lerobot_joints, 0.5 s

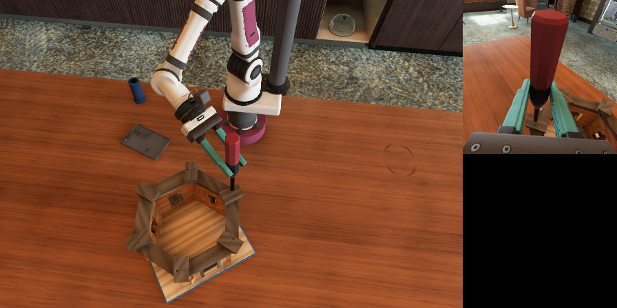R joints 37 2 131 49 84 26, 354 11 318, 58 70 -42, 77 -64 0, 30. Camera 707 46 936, -53 -6 -85, -12 99 0
{"j1.pos": 36.7, "j2.pos": 1.7, "j3.pos": 131.2, "j4.pos": 48.8, "j5.pos": 84.3, "j6.pos": 26.1, "grip.pos": 37}

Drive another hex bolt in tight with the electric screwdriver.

{"j1.pos": 38.2, "j2.pos": 1.8, "j3.pos": 131.6, "j4.pos": 47.7, "j5.pos": 85.4, "j6.pos": 24.9, "grip.pos": 0}
